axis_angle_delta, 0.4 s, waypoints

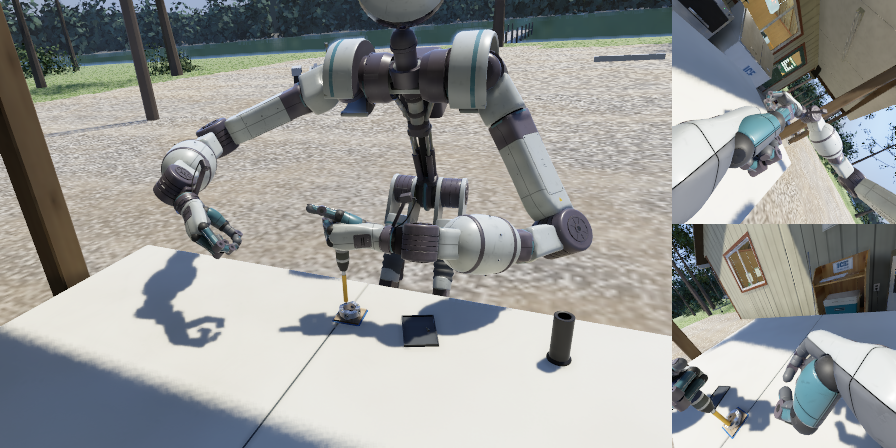R 663 -242 202, -26 72 -64, 94 34 0, 1, tips 24 43 133, 27 74 135, 9 55 93. L 505 -81 231, -57 -82 1, -82 57 7, 0, tips 84 -118 98, 32 -44 78, 7 -44 74. Base. Camera 1448 436 675, -81 -43 -39, -43 90 -8

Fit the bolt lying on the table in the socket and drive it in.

right position: 0.0 0.0 0.0; gripper: 0.1; thumb: 0.0 0.0 0.0; index: 0.0 0.0 0.0; middle: 0.0 0.0 0.0
left position: 0.0 0.0 -0.7; rotation: 0.84 -0.55 0.05 0.5; thumb: -0.1 -0.1 0.0; index: 0.1 -0.5 -0.4; middle: 0.0 -0.5 -0.5
base: 0.0 0.0 0.0
